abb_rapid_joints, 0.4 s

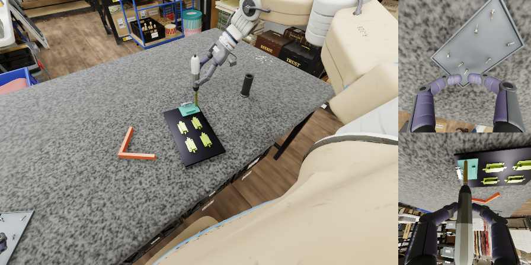R joints 106 52 -114 60 -54 47 -44, 526 -365 167, 25 61 -75, -92 38 0, 20, tips 0 -18 145, 0 18 145. L joints 105 46 -127 99 -61 3 -110, 393 359 19, 2 0 -100, 31 -95 0, 9, tips 0 13 130, 0 -12 130. Torso joints 435. Base. Head -37 52. Camera 87 -46 537, 49 -37 -79, -60 -80 0
T_ROB_R: MoveAbsJ [105.5,51.6,-113.6,59.8,-53.5,47.4,-44.2], vmax, fine, tool0;
T_ROB_R: g_MoveTo 19.7;
T_ROB_R: Set_thumb [0.0,-17.9,145.4];
T_ROB_R: Set_index [0.0,18.4,145.5];
T_ROB_L: MoveAbsJ [104.9,45.6,-126.9,99.4,-60.9,3.4,-109.6], vmax, fine, tool0;
T_ROB_L: g_MoveTo 9.1;
T_ROB_L: Set_thumb [0.0,13.2,129.8];
T_ROB_L: Set_index [0.0,-12.5,130.2];
Set_torso [435.0];
Set_base [0.0,0.0,0.0];
Set_head [-37.0,52.0];

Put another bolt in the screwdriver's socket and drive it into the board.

T_ROB_R: MoveAbsJ [109.6,51.1,-116.6,60.4,-53.8,49.1,-42.5], vmax, fine, tool0;
T_ROB_R: g_MoveTo 5.1;
T_ROB_R: Set_thumb [0.0,14.4,128.2];
T_ROB_R: Set_index [0.0,-27.3,112.8];
T_ROB_L: MoveAbsJ [103.0,45.5,-126.6,98.8,-60.0,2.2,-109.1], vmax, fine, tool0;
T_ROB_L: Set_thumb [0.0,13.2,129.7];
T_ROB_L: Set_index [0.0,-12.6,130.1];
